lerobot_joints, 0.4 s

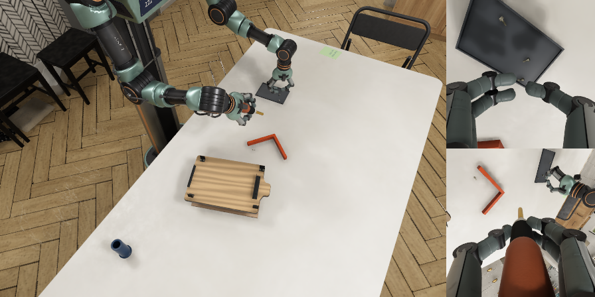R joints 12 3 99 44 -95 -92, 517 -102 295, 18 65 -74, -27 76 60, 18, tips 0 -18 145, 12 16 146, -12 18 146. L joints 17 3 59 5 -77 -149, 489 262 51, -2 -3 -100, 83 55 -3, 11, tips 0 15 129, 12 -13 131, -12 -14 131. Torso joints 900. Base. Camera 828 -720 1088, -32 45 -83, 86 52 -5
{"right_j1.pos": 12.1, "right_j2.pos": 3.1, "right_j3.pos": 99.3, "right_j4.pos": 43.8, "right_j5.pos": -95.1, "right_j6.pos": -91.8, "right_grip.pos": 15, "right_thumb_x.pos": 0.0, "right_thumb_y.pos": -18.4, "right_thumb_z.pos": 144.7, "right_index_x.pos": 11.5, "right_index_y.pos": 16.0, "right_index_z.pos": 145.6, "right_middle_x.pos": -11.5, "right_middle_y.pos": 18.0, "right_middle_z.pos": 145.9, "left_j1.pos": 16.9, "left_j2.pos": 3.5, "left_j3.pos": 59.2, "left_j4.pos": 5.3, "left_j5.pos": -77.0, "left_j6.pos": -148.5, "left_grip.pos": 9, "left_thumb_x.pos": 0.0, "left_thumb_y.pos": 14.6, "left_thumb_z.pos": 129.1, "left_index_x.pos": 11.5, "left_index_y.pos": -13.5, "left_index_z.pos": 130.8, "left_middle_x.pos": -11.5, "left_middle_y.pos": -13.6, "left_middle_z.pos": 130.7, "t1.pos": 899.5, "forward.pos": 0.0, "left.pos": 0.0, "turn_left.pos": 0.0}

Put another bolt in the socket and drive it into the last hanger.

{"right_j1.pos": 12.1, "right_j2.pos": 3.1, "right_j3.pos": 99.4, "right_j4.pos": 43.8, "right_j5.pos": -95.2, "right_j6.pos": -91.7, "right_grip.pos": 3, "right_thumb_x.pos": 0.0, "right_thumb_y.pos": 12.6, "right_thumb_z.pos": 128.7, "right_index_x.pos": 11.5, "right_index_y.pos": -5.5, "right_index_z.pos": 136.1, "right_middle_x.pos": -11.5, "right_middle_y.pos": -9.9, "right_middle_z.pos": 132.0, "left_j1.pos": 15.9, "left_j2.pos": 4.0, "left_j3.pos": 60.1, "left_j4.pos": 3.8, "left_j5.pos": -76.3, "left_j6.pos": -156.8, "left_grip.pos": 9, "left_thumb_x.pos": 0.0, "left_thumb_y.pos": 14.8, "left_thumb_z.pos": 130.0, "left_index_x.pos": 11.5, "left_index_y.pos": -13.4, "left_index_z.pos": 131.1, "left_middle_x.pos": -11.5, "left_middle_y.pos": -13.6, "left_middle_z.pos": 131.0, "t1.pos": 899.6, "forward.pos": -0.1, "left.pos": 0.0, "turn_left.pos": 0.0}
